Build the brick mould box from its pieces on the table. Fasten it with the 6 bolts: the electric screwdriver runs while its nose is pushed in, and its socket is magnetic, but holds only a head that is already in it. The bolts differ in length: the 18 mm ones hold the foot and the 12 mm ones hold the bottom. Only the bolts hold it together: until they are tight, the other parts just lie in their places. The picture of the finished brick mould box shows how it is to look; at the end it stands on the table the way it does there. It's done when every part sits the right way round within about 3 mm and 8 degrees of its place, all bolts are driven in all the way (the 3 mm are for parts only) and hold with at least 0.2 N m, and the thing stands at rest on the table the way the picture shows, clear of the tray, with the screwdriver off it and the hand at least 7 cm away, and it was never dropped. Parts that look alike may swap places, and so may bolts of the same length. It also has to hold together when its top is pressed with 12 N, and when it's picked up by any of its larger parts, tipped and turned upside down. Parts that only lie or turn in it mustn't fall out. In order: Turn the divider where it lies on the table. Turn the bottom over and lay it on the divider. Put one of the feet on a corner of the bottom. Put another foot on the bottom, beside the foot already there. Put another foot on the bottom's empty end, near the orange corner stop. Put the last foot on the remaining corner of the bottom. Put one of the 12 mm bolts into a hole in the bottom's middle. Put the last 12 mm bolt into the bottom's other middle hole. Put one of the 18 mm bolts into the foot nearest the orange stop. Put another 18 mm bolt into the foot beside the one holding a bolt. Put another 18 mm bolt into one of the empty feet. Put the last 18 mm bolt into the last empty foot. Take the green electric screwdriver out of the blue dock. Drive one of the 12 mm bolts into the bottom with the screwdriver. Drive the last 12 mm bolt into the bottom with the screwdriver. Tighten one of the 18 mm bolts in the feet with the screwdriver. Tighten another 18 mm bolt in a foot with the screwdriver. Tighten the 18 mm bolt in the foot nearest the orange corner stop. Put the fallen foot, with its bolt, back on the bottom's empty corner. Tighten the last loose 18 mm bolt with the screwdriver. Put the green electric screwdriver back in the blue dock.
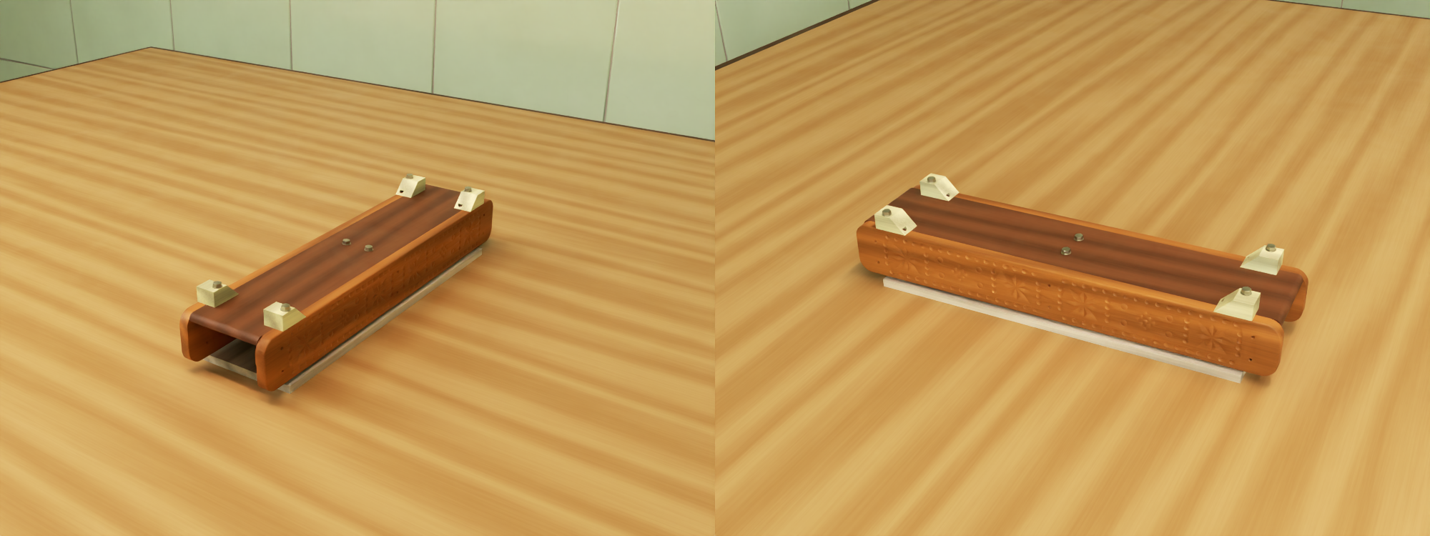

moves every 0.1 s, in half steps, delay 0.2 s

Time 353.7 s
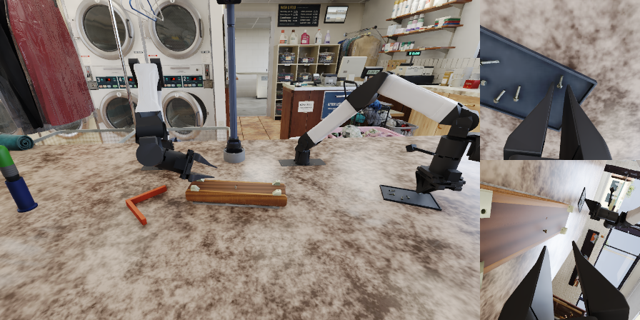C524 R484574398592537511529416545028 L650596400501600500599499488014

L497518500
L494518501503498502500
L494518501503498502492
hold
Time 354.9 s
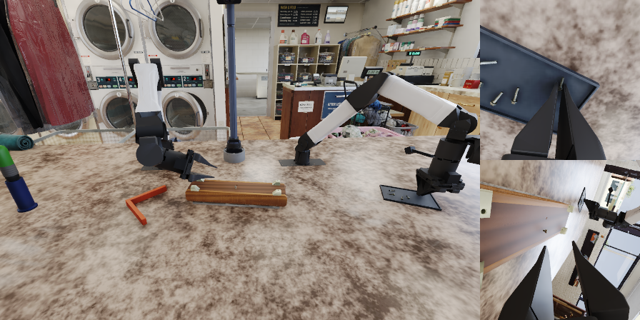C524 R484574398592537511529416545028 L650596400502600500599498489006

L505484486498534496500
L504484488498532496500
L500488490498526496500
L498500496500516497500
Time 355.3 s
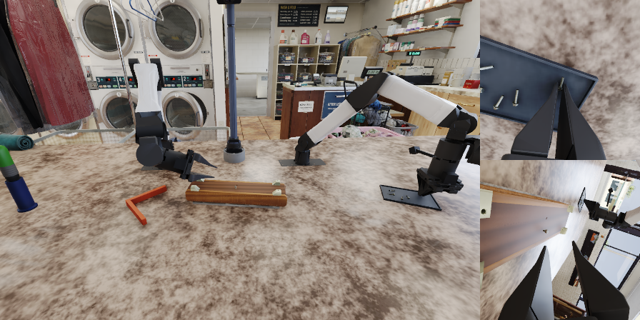C524 R484574398592537511529416545028 L651596399502600499596498472006

L497512500502508501500
L500508500
L498508499502504501508
hold
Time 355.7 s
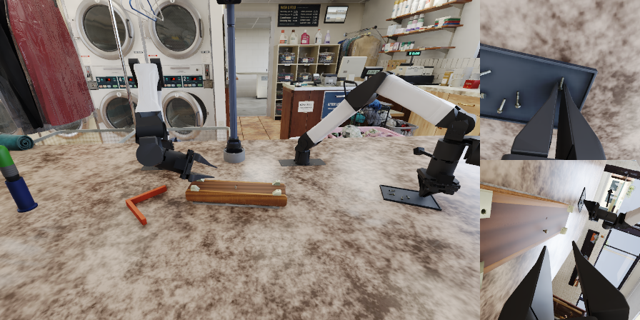C524 R484574398592537511529416545028 L651596398502600500593498464006

hold
hold
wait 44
L497506500509502497500
L499504502522500493500
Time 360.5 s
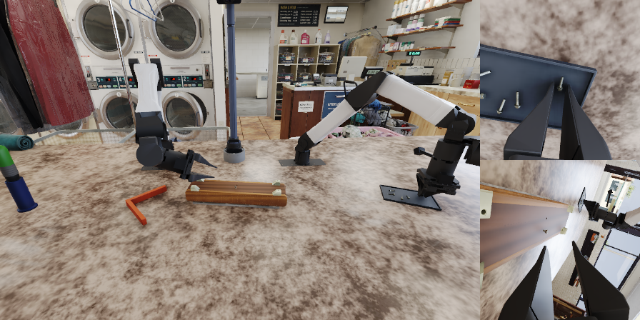C524 R484574398592537511529416545028 L651596398502600500593498463014

L500504500530500489500
L501504498532500488500
L500504500527500489500
L500506500520500492500
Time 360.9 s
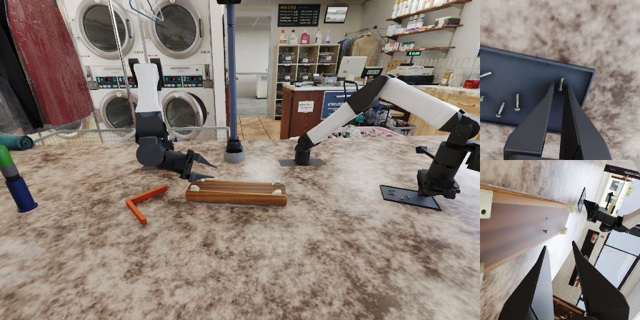C524 R484574398592537511529416545028 L651596399508599515593499463014

L500510500
L502516501507500497500
L500518503
L499518502504500501492
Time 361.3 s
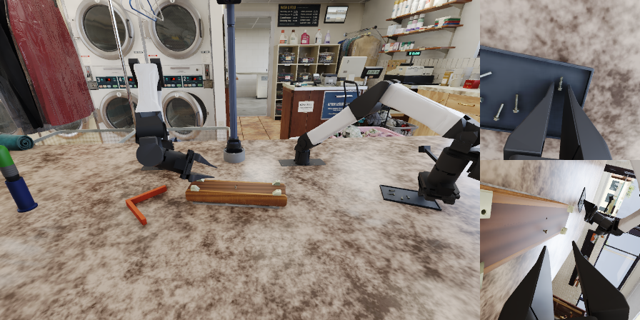C524 R484574398592537511529416545028 L651596399511597523593498463014

hold
hold
hold
hold
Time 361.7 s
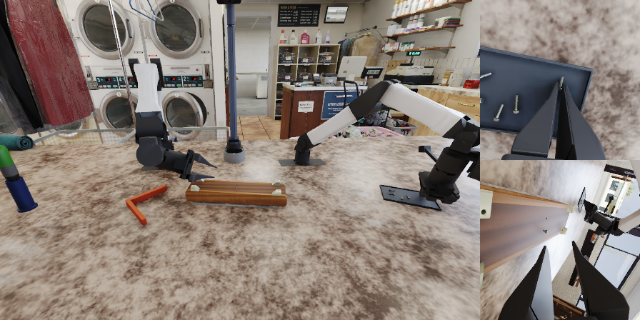C524 R484574398592537511529416545028 L651596399511597523593498462006

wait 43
L497500498500500500500
L494466491496500499500
L479440488492504501500
L456424486487508508500
L430422485480512511500
L408432489475514514500
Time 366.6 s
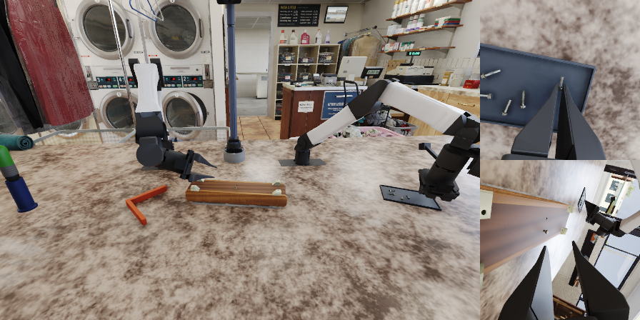C524 R484574398592537511529416545028 L648592399509597522592500461006

L390450497476514517500
L380466501476512520500
L372476501478512521500
L371480500477514523500
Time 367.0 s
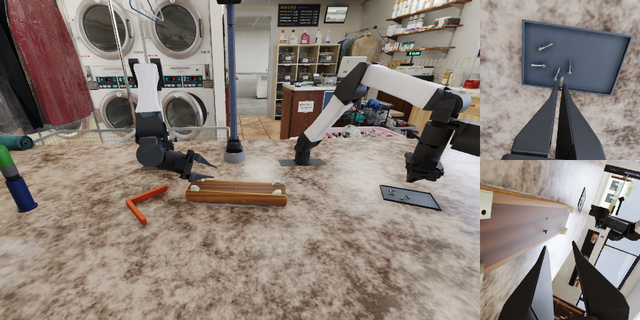C524 R484574398592537511529416545028 L628581397499600505588504453006

L372482498475514522500
L374482500475514522500
L376482499475514522500
L379484499475514522500
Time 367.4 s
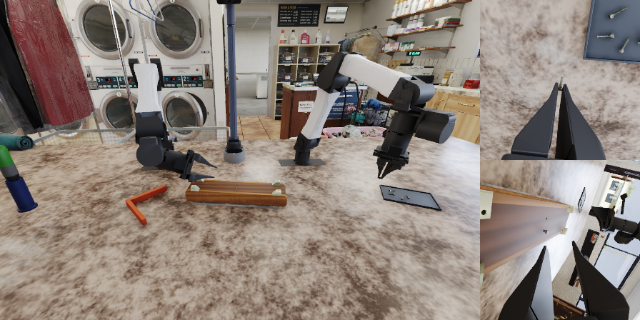C524 R484574398592537511529416545028 L605578396484598492583509444006

L381488500474514523500
L382490498476514524500
L382492498476514524500
L382494498475514522500
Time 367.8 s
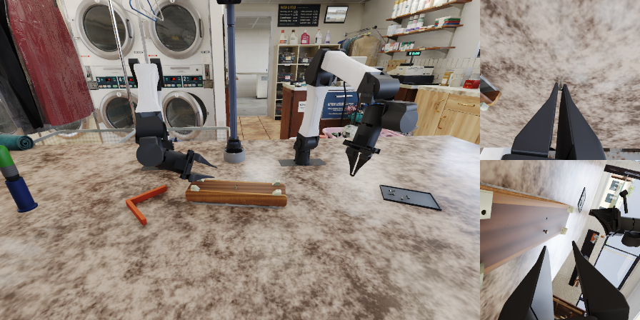C524 R484574398592537511529416545028 L582576396468593479575511435006

L380496501475516522500
R502502504 L374496502476516524500
L371494503477516526500
L370490505477516526500
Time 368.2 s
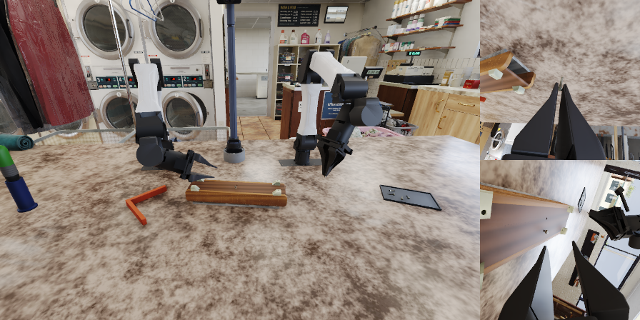C524 R484574398592537511529416545028 L560575395453583470566510426006

L372490508477518526500
L375490515479518527500
L378500515480518525500
L381512510481518523500
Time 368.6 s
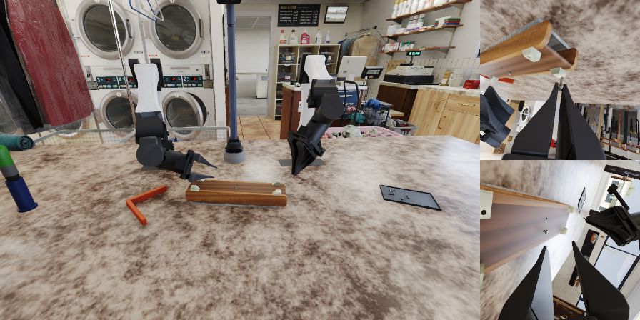C524 R484574398592537511529416545028 L539574395439571465557509419006

L386518506482518522500
L386518506482516522500
L397518511483514520500
L413518517487512518500
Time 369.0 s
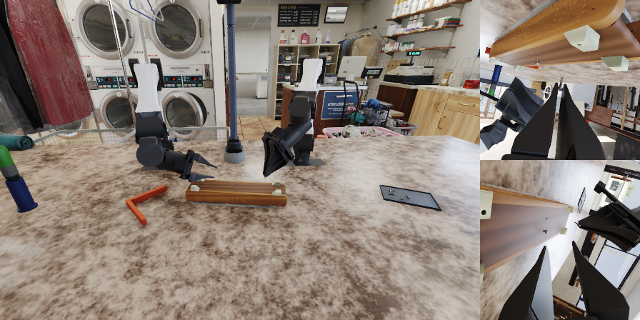C524 R484574398592537511529416545028 L515575396424554464545504411006

L435520520492508514500
L455520520498506510500
L470522518500504507500
L482522512499500504500
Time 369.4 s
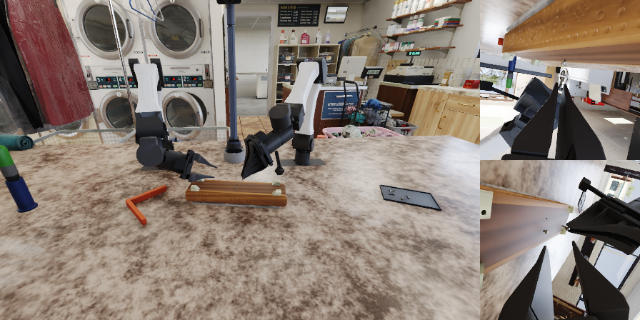C524 R484574398592537511529416545028 L501577399416543466539502408006

L490522510
L495520507
L498516506
hold
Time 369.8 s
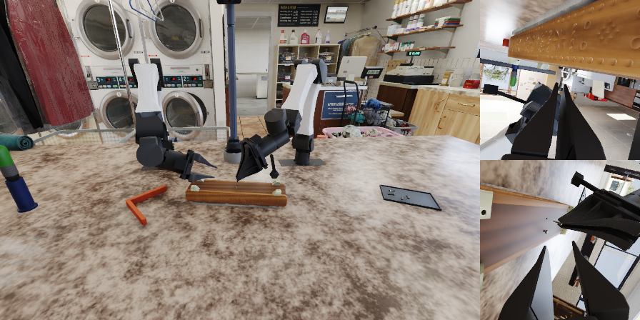C524 R484574398592537511529415545028 L498579400415540465538502408006

hold
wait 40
L499508502
L500510500504500501500
L501510498
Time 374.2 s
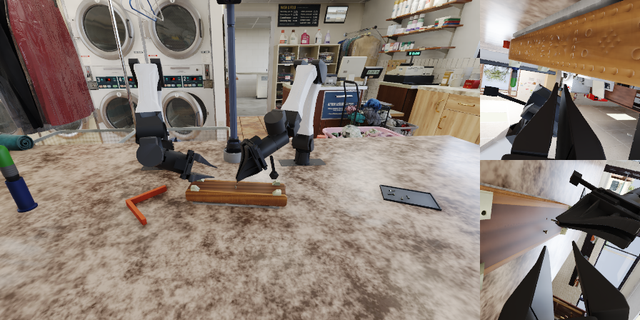C524 R484574398592537511529415545028 L498580401415540466538502408006

L500510500
L500508500
L500508500
L502512501
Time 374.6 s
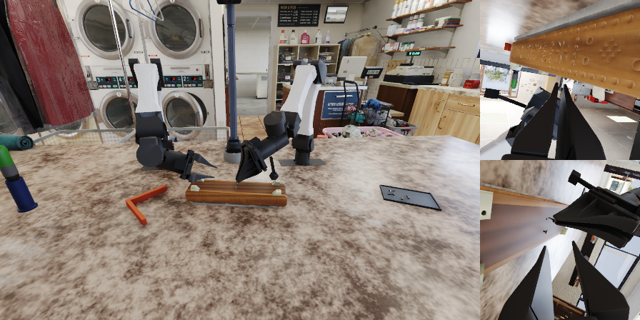C524 R484574398592537511529415545028 L498581401415541466538503408006

L503516502504498501500
L505518503
L502512501
L500510500503500500500
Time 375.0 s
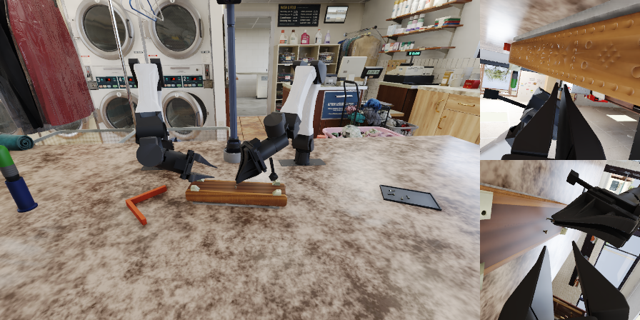C524 R484574398592537511529415545028 L498582400415540466538503408006

L504508501502500497500
L513510502
L511508505
L506506509
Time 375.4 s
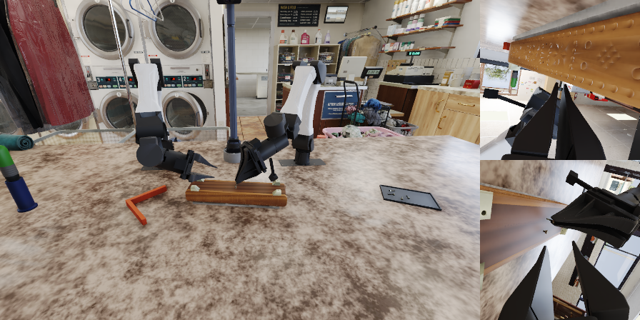C524 R484574398592537511529415545028 L498582400415540466538502408006

L499506509
L496510502
L502516501505498496500
L510524502506500495500
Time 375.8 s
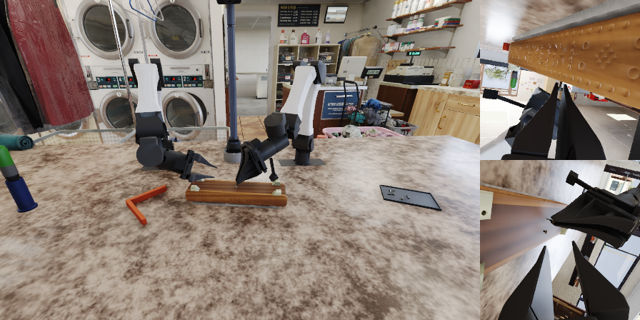C524 R484574398592537511529415545028 L498582400415540466538502408006

L512522504
hold
hold
hold
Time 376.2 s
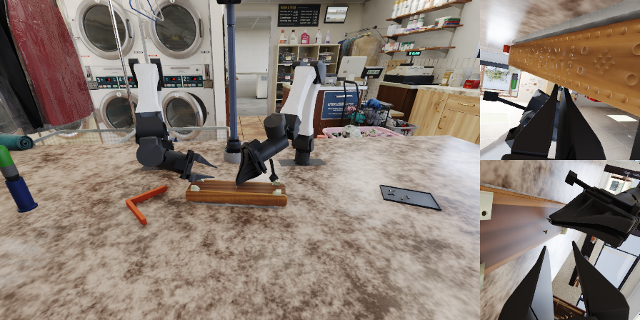C524 R484574398592537511529415545028 L498583400415541466538502408006

hold
hold
hold
hold
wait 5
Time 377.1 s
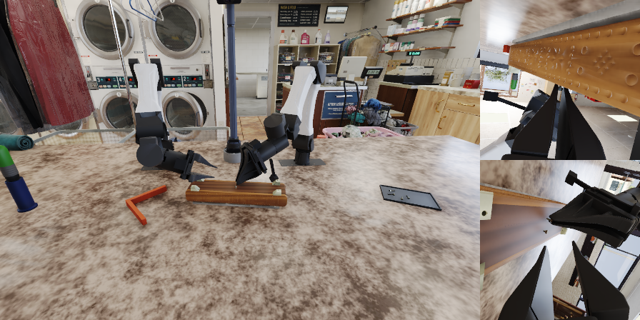C524 R484574398592537511529415545028 L499583400415541466538502408006

hold
hold
hold
hold
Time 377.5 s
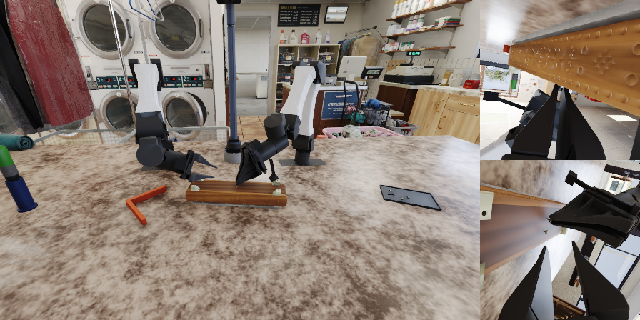C524 R484574398592537511529415545028 L499583400415541466538502408006

hold
hold
hold
hold
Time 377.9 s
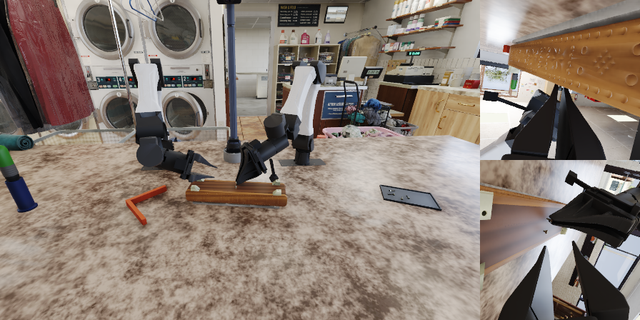C524 R484574398592537511529415545028 L499583400415541466538502408006

hold
hold
hold
hold
hold
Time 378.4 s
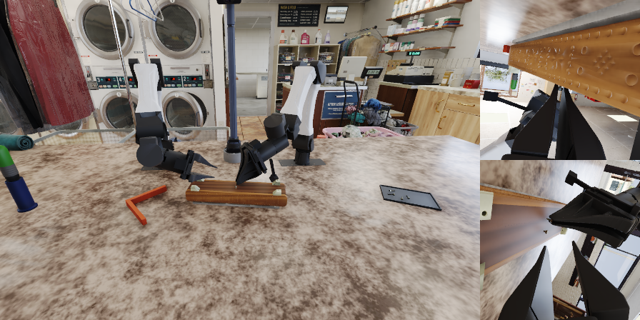C524 R484574398592537511529415545028 L499583400415541466538502408006

hold
hold
hold
hold
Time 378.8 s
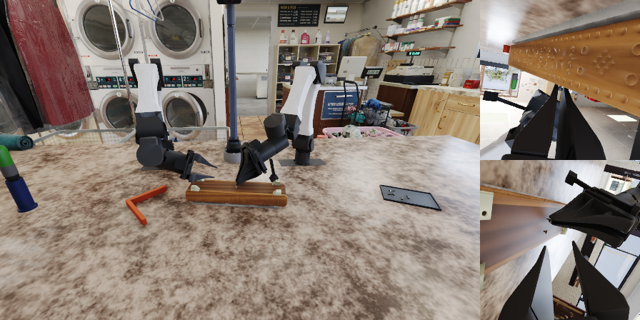C524 R484574398592537511529415545028 L499583400415541466538502408006

hold
hold
hold
hold
hold
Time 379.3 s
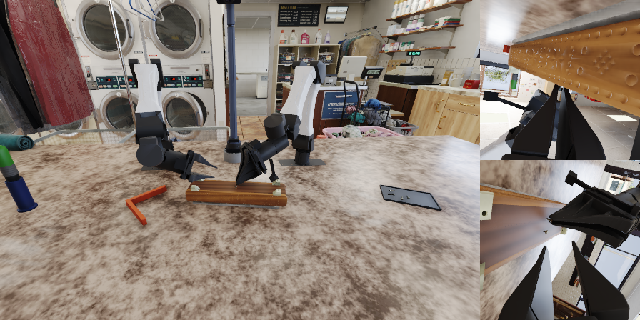C524 R484574398592537511529415545028 L499583400415541466538502408006

hold
hold
hold
hold
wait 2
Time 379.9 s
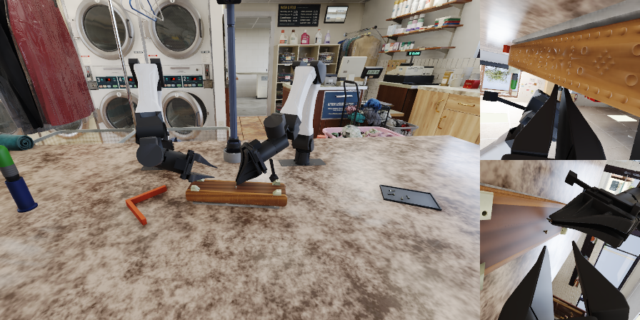C524 R484574398592537511529415545028 L499583400415541466538502408006

hold
hold
hold
hold
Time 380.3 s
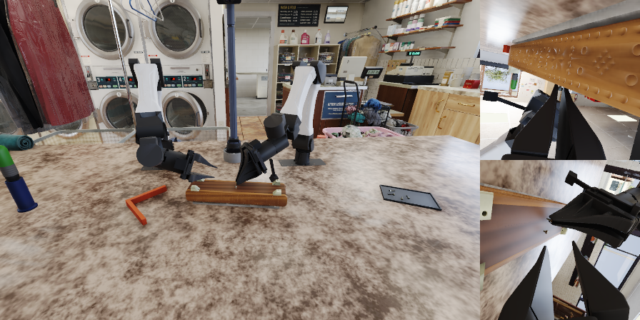C524 R484574398592537511529415545028 L499583400415541466538502408006

L506514502506498499500
L503510500504498501508
hold
L503508500
hold
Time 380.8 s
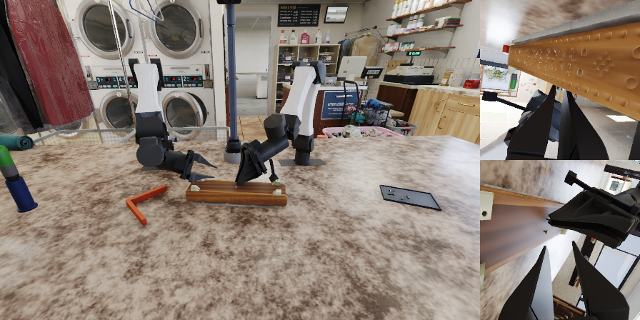C524 R484574398592537511529415545028 L498583400415541466538503408014

L503506500502498501500
L501494498
L501480498499500502500
L501470498
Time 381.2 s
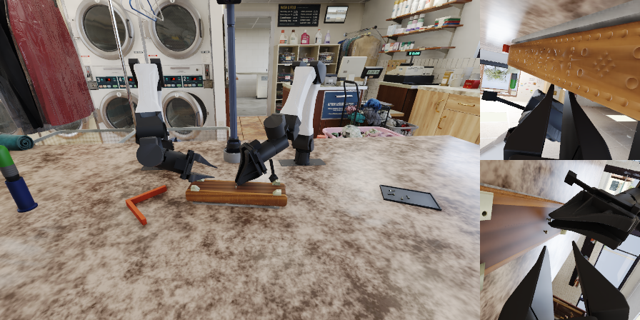C524 R484574398592537511529415545028 L498583400415540466539503408014

L501458496
L510448490496498499500
L529444483497498493500
L564456481504494483500
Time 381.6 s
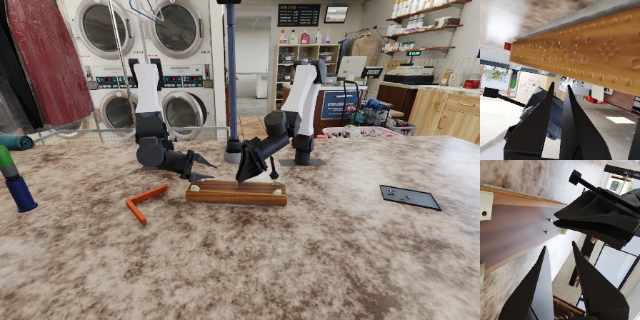C524 R484574398592537511529415545028 L499579400416542466539504408014

L597476483513490475500
L618498487520488468500
L621510487525488468500
L627514486525488468500
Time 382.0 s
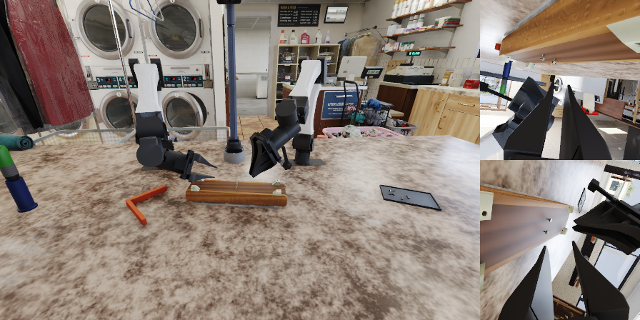C524 R484574398592537511529415545028 L513575397424554465544504410014

L626514483522486469500
L627514489522486469500
L627512493523486467500
L630512495526488467500
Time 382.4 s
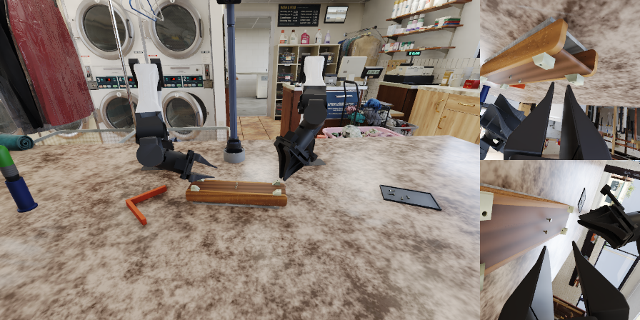C524 R484574398592537511529415545028 L540579395443576469554507416014

L630512495526488469500
L627512496526488469500
L624512496526488469500
L626510498527490468500
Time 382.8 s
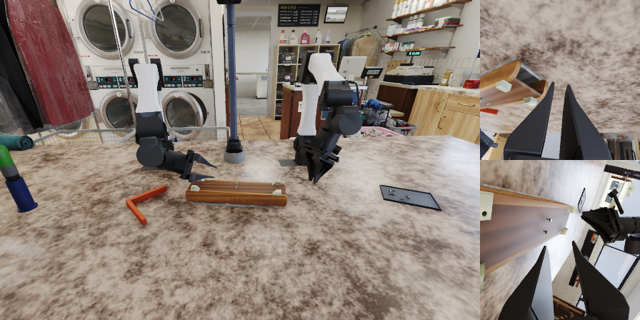C524 R484574398592537511529415545028 L564581394462590479563508423014

L626508498526490469500
L629508497526490469500
L630508495526488469500
L630510498527488468500
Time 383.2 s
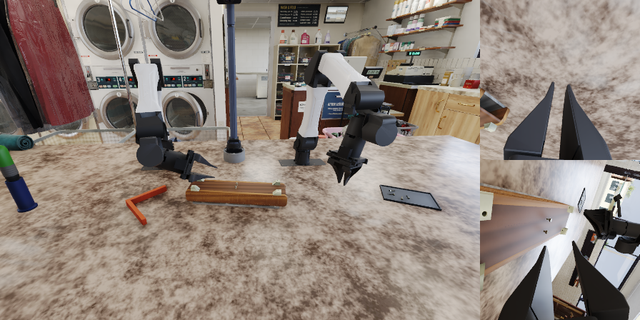C524 R484574398592537511529415545028 L584583394480598491569507428014

L629512500528490471500
L628514499528490471500
L623514498527488472500
L608520499523490474500
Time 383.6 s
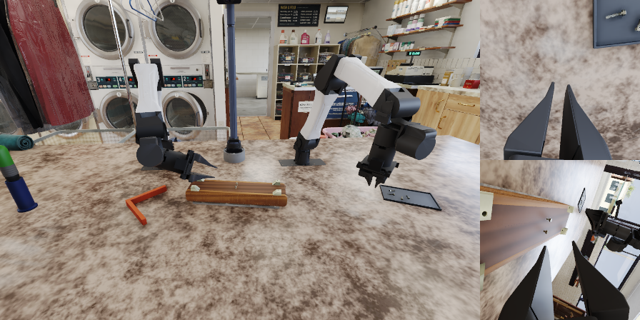C524 R484574398592537511529415545028 L611585393502600509576504435014

L591524502519494479500
L568528504514496483500
L549528503511498488500
L531528505507500493500
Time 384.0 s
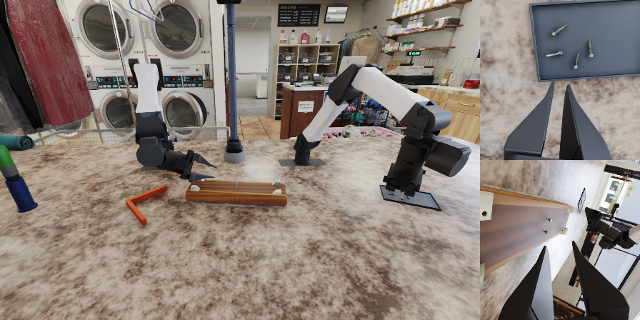C524 R484574398592537511529415545028 L628589393516597521580500440014

L521526505505500496500
L514522505504500498500
L508522506
hold
